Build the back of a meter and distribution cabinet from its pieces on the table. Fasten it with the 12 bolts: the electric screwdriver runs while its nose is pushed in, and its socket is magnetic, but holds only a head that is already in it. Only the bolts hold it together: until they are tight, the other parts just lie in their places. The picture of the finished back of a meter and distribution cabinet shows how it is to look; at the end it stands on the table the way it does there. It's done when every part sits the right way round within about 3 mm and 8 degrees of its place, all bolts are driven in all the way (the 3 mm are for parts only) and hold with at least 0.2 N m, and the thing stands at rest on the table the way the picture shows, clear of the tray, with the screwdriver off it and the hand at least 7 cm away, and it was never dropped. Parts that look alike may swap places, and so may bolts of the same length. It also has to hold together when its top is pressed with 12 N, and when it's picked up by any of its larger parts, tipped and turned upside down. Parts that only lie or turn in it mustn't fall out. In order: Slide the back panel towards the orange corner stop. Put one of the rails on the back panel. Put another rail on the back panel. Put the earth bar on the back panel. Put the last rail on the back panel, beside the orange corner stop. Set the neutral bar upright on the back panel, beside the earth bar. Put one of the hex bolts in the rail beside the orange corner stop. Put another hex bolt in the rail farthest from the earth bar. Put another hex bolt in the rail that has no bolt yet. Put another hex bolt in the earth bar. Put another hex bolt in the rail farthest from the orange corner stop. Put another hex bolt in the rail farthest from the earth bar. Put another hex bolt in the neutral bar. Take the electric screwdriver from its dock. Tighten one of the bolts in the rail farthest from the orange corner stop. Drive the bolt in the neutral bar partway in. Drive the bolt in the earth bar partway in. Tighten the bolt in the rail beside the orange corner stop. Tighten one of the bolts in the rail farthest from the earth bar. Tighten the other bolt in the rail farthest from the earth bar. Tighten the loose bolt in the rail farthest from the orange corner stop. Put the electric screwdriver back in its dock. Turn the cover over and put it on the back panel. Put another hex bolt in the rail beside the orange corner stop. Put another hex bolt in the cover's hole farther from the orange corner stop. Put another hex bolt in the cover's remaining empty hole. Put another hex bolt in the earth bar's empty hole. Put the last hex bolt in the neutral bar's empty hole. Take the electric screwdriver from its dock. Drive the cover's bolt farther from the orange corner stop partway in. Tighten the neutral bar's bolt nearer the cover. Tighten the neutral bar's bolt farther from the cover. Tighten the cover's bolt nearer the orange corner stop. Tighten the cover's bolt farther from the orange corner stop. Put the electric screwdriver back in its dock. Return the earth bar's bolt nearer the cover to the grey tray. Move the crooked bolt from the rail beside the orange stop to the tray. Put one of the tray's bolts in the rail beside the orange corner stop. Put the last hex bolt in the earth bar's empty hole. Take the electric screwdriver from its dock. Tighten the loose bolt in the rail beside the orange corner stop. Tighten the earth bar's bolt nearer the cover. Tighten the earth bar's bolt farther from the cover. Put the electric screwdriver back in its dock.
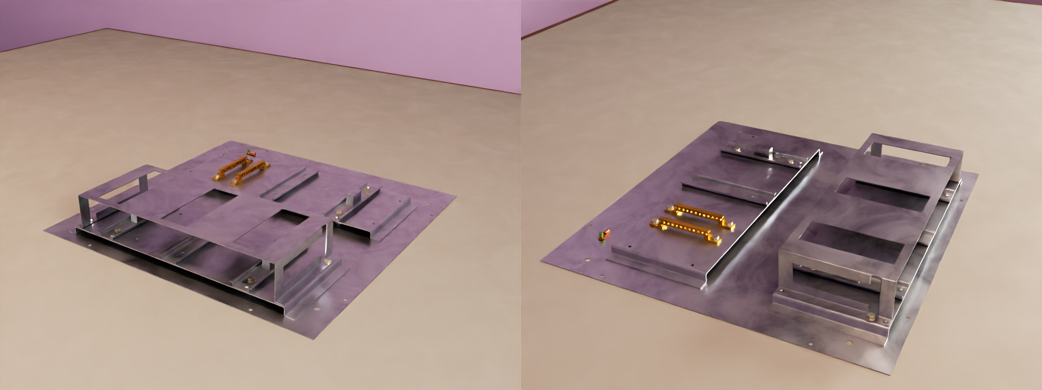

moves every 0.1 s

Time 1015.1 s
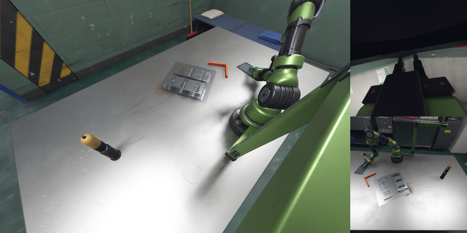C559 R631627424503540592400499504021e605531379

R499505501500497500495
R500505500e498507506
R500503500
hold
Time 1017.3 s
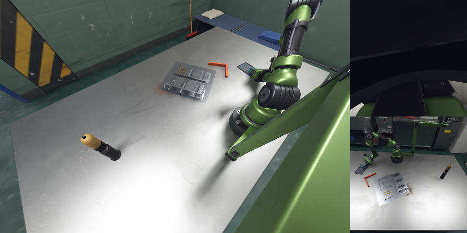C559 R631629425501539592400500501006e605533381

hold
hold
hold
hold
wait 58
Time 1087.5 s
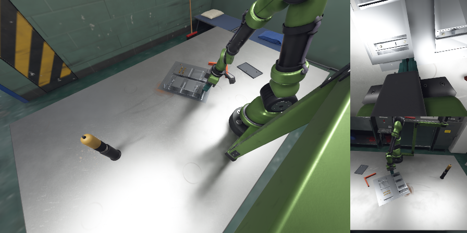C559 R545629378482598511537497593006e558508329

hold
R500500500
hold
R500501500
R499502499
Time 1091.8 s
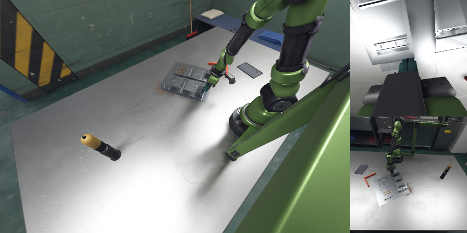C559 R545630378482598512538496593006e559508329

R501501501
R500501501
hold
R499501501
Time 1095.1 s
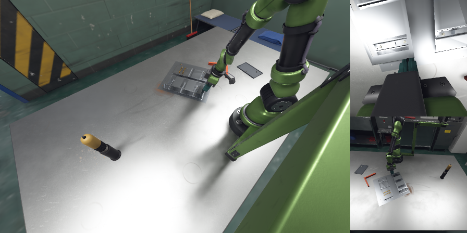C559 R545630378482598512538496592006e559508329

hold
hold
hold
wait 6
R499501500
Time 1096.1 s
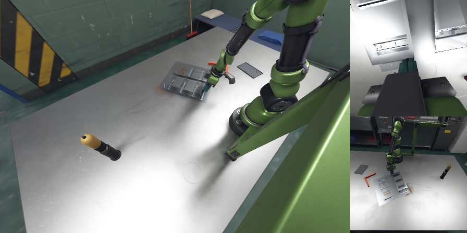C559 R545630378482598512538496592006e559508329

hold
hold
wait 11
R499500501
hold
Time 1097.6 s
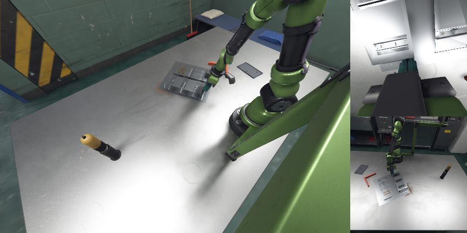C559 R545630378482598511538496593006e558508329

hold
hold
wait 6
R499500501500500500510
hold
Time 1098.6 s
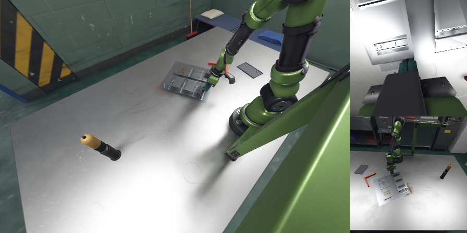C559 R545630378482598511538497593006e558508329

hold
hold
hold
hold
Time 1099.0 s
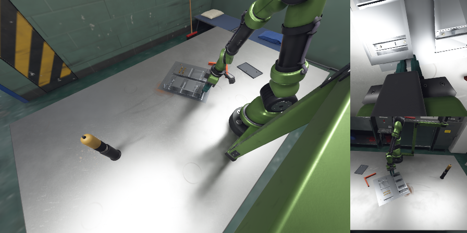C559 R545630378482598511538496593016e558508329

hold
R500499500
R501498500
R501496499
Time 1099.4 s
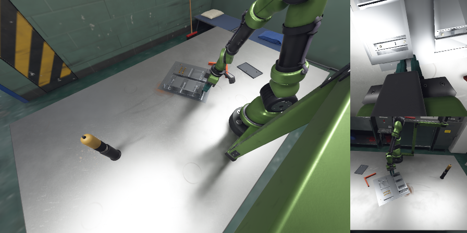C559 R545629378482598511538496593016e558508329

R502495499500500500510
R501496499
R500497499
hold
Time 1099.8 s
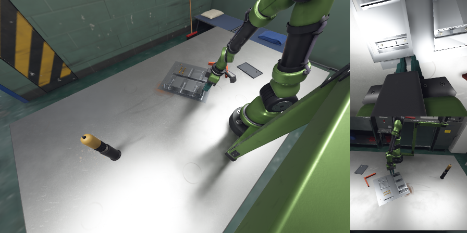C559 R546627378482598511537496593016e560507327

hold
hold
hold
hold
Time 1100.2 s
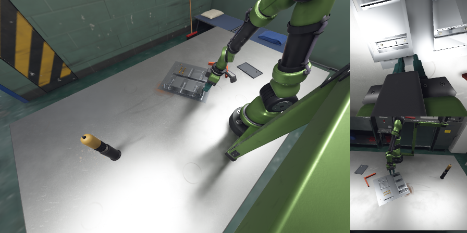C559 R546627378482598511538496593026e560507327

hold
hold
hold
hold
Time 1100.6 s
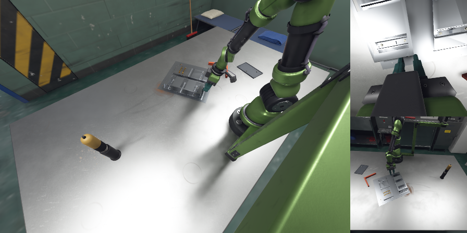C559 R546627378482598511538496593026e560507327

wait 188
R503498499
R508496498
R514492499500502500500
R519487504500506500500e516494493
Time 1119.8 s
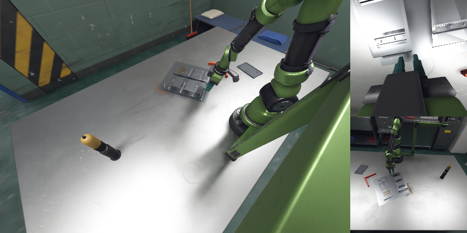C559 R549625377482598511539496592026e565505326

R527486510499511499500
R535487517498516498500
R541488521498520497500
R545490523498521497500e490504509
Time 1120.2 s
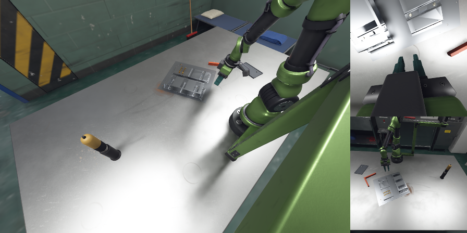C559 R564619384487598513559497581026e568504325

R547493523497521498500
R547496523497521498500
R546498523497521498500
R546500523498521498500e486514536
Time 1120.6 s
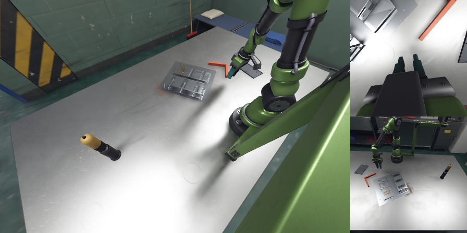C559 R585617394494599511582499558026e563508336

R546502523498521498500
R545504523497521499500
R545504523497521499500
R545504522497521499500e505523544
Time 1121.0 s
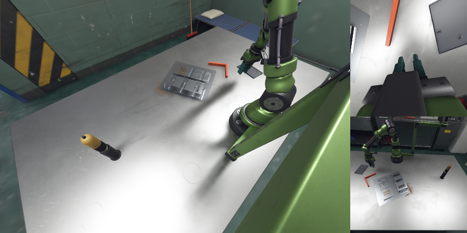C559 R605618405499600508596499529026e561516355

R545506521497521500500
R545509521498521500500
R545511520498520500500
R544513519498519500500e522531537
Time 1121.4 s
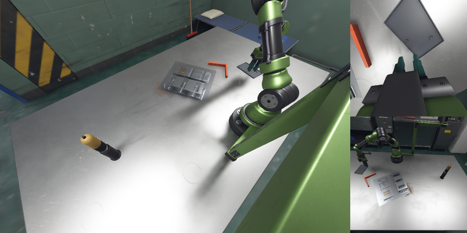C559 R623621413500600503600500501026e569527374

R539513516498517500500
R531511514498514500500
R520509510499509500500
R509510505500504500500
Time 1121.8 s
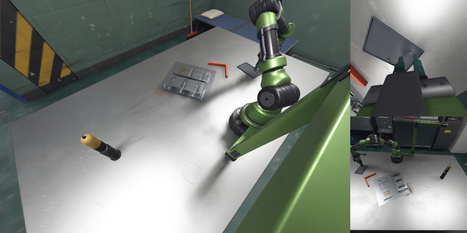C559 R639627420499600499597500476026e578538385

R502508502
R501503501
hold
hold
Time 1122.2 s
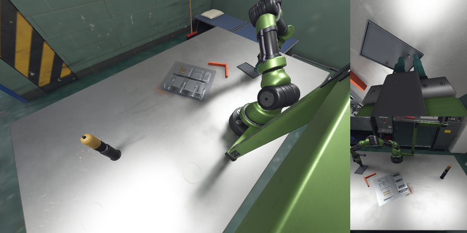C559 R640629420500600500597500475026e579540386

hold
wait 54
R500501500500500500492
R501502500500498499500
R501502500500496499500
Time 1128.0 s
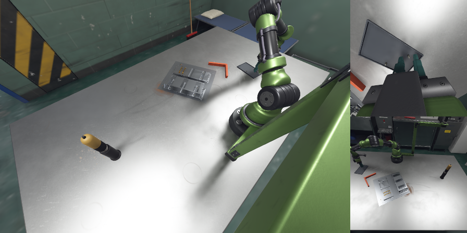C559 R640630420500600500597500477024e579540386

R500504500500496500500
R501506500500498500497
hold
hold
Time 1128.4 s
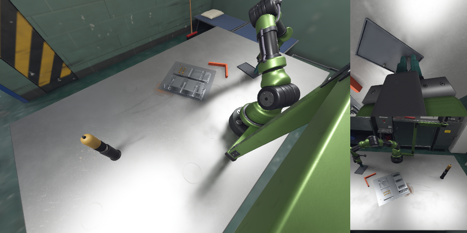C559 R640632420500600500598500480015e579540386

hold
hold
R500501500
hold
R500500500
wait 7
R500500500500500500497
hold
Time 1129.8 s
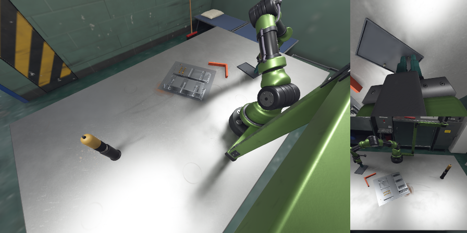C559 R640632420500600500598500480015e579540386

hold
R500500500500500500497
hold
R500500500500500500497
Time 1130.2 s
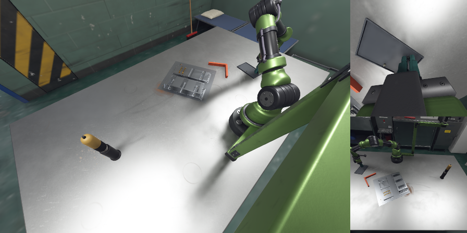C559 R640632420500600500598500480010e579540386

hold
hold
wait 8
R500499500500499500500
R500496500500497500500
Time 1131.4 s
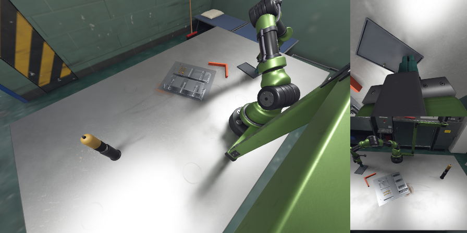C559 R640631420500600500598499481006e579540386

R499494500500493500500
R498496501500486500500
R497498500500478500500e503493496
R497499501500471500500
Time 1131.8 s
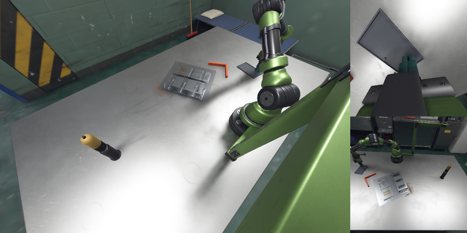C559 R639630421500600500600500508006e580537384

R497499501500466500500
R497499502500463500500
R496500501500462500500e507491494
R496500501500462500500
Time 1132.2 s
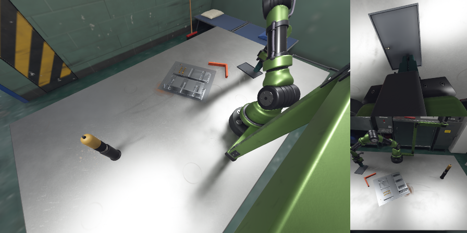C559 R638629421500600500580499560006e584532382

R496500502500463500500
R496500502500464500500
R496500501500467500500
R497501500500473500500
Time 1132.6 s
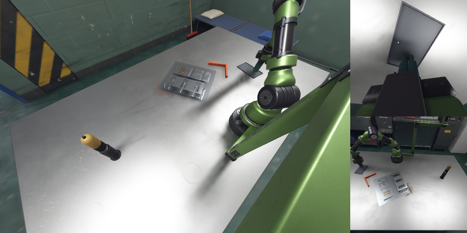C559 R636629422500600500538499592006e588528379

R498503501500480500500e503499499
R499505501500488500500
R499506500500495500500
hold
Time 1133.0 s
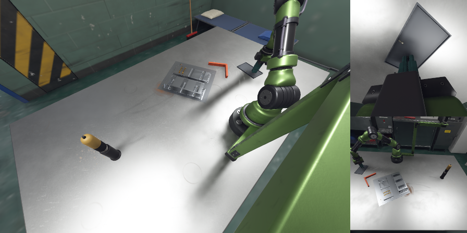C559 R636632422500600500523500597006e589528379

R500501500500500500500
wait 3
R500500500500500500507
hold
hold
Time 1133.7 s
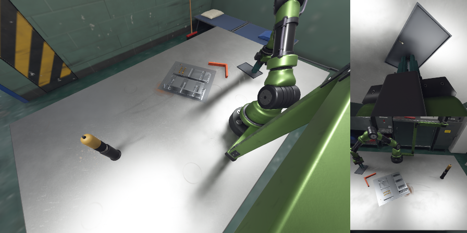C559 R636632422500600500523499597013e589529379

hold
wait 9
R500499500500500500513
R500495500500500499500
R500489500499500497500
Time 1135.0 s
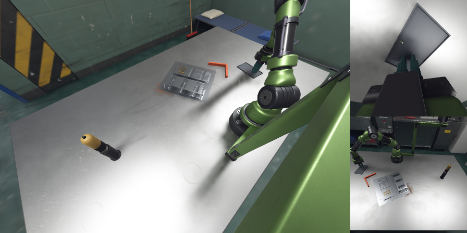C559 R636630422501600500523499597017e589528378

R499482500497500491500
R498478500496500484500
R498482500494500477500
R499489500492500470500e442521502
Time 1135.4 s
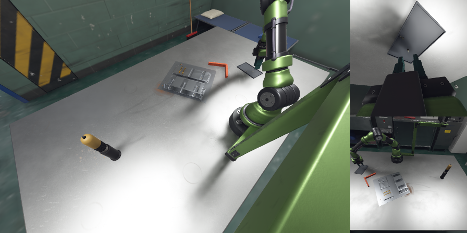C559 R635622422529595493523500597026e576527376

R500496501492500467500
R500501501492500466500
R500505501492500466500e443564505
R500508501493500468500
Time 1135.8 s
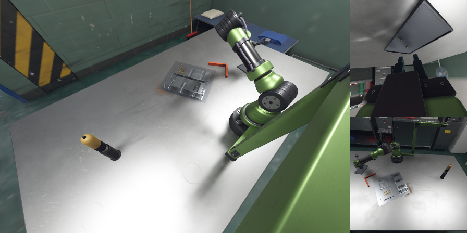C559 R635623423572567483523500597026e549549379

R500510500493500472500
R499510500494500478500
R499507500496500485500
R499504500498500491500
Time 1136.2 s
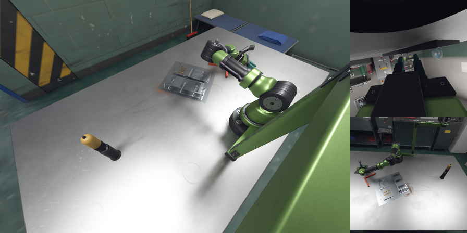C559 R634626423589541479523500597026e539572378

R500502499499500496500
hold
R500500500500500500500
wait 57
R500500500500500500492
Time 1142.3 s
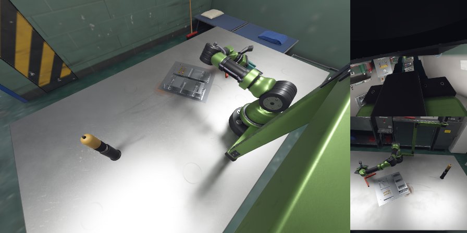C559 R634627422589539479523500597026e539575378

R500502500500499500500
R501504500500498501500
R501505500
R500505499500499500500e498506499
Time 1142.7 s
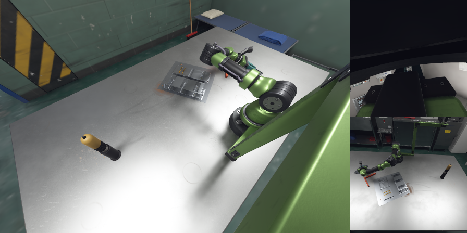C559 R635628422590540480521500598018e539575378

R500504499
hold
hold
R500501500500500500492
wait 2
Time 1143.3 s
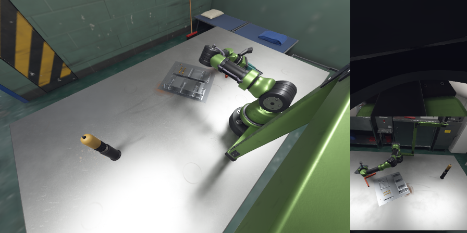C559 R635629422590539481521500598013e538577377

hold
hold
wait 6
R500501500500500501497
hold
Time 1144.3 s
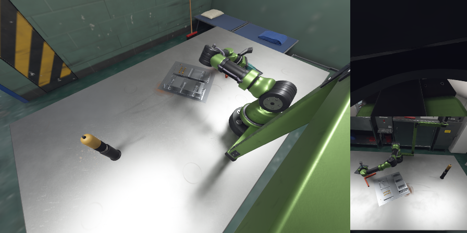C559 R635629422590540481521500598010e538576377

hold
R500501500500500500508
R500501500500500500497
hold
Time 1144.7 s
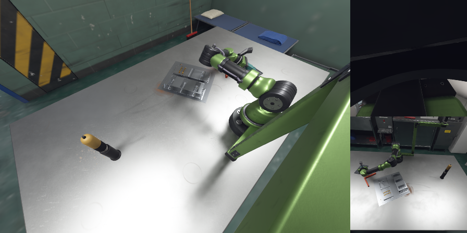C559 R635629422590539481521500598007e538576377

hold
R500501500500500500497
hold
hold
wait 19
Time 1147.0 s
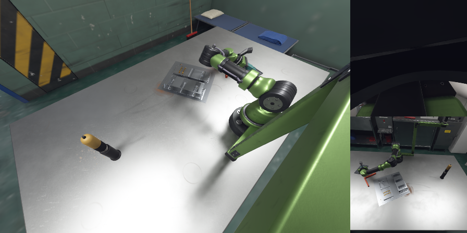C559 R635629422590539481521500598006e538577377

R499500500500500501497
R499496500
R497491500501501502500
R489488500502505506500
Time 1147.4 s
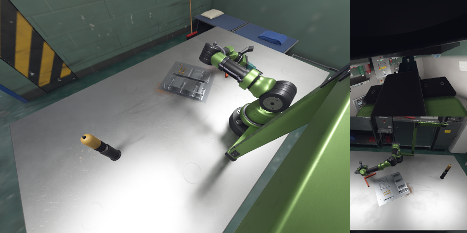C559 R633626422588542480523500597006e538574377

R478488499504509511500
R467488496506513516500
R459488495508517520500
R451489496511520523500e510462495
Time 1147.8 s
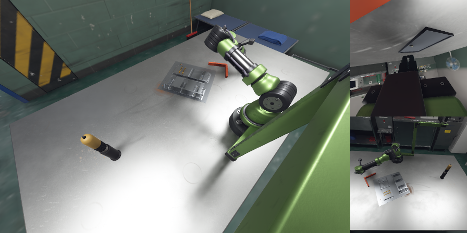C559 R618621421568566469543498590006e541558376

R445490496513522524500
R442492496514523522500
R442494496515524520500
R441495496516524518500e494478480
